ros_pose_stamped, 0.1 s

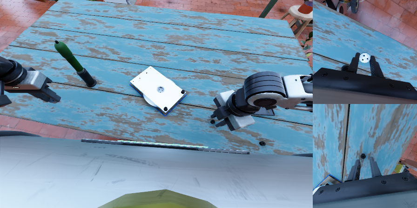R 253 -214 807, 0 0 -100, -94 -34 0, 27. L 279 404 854, 0 0 -100, -7 100 0, 30. Base. Head 4 64. Camera 101 4 1225, 44 3 -90, 7 -100 0
right_pose: {position: {x: 0.2530, y: -0.2143, z: 0.8066}, orientation: {x: 0.818, y: -0.575, z: -0.002, w: 0.000}}
right_gripper: {position: 0.0267}
left_pose: {position: {x: 0.2785, y: 0.4040, z: 0.8537}, orientation: {x: -0.034, y: 0.999, z: 0.000, w: 0.002}}
left_gripper: {position: 0.0299}
base: {forward: 0.0000, left: 0.0000, turn_left: 0.000}
head: {pan: 0.070, tilt: 1.118}

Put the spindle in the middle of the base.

right_pose: {position: {x: 0.2532, y: -0.2142, z: 0.8065}, orientation: {x: 0.818, y: -0.575, z: -0.002, w: 0.000}}
left_pose: {position: {x: 0.2727, y: 0.3518, z: 0.8580}, orientation: {x: 0.163, y: 0.987, z: 0.000, w: -0.002}}
left_gripper: {position: 0.0000}
base: {forward: -0.0001, left: 0.0000, turn_left: 0.000}
